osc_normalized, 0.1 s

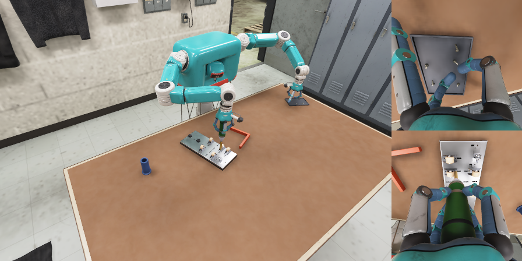R 486 -309 175, -2 -4 -100, -57 -82 4, 28, tips 0 -21 122, 22 0 122, 0 20 123, -19 0 122. L 431 492 26, 0 -1 -100, -97 -23 0, 9, tips 0 11 111, 95 0 110, 0 -11 111, -96 0 108. Base. Camera 1071 -954 895, -60 48 -65, 63 78 0

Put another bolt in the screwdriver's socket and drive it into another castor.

[0.001, 0.002, -0.004, 0.000, 0.000, 0.000, 0.80, 0.000, 0.000, 0.000, 0.000, 0.000, 0.000, 0.000, 0.000, 0.000, 0.000, 0.000, 0.000, 0.000, 0.000, 0.000, 0.000, 0.000, 0.000, 0.86, 0.000, 0.000, 0.000, 0.000, 0.000, 0.000, 0.000, 0.000, 0.000, 0.000, 0.000, 0.000, 0.000, 0.000, 0.000]
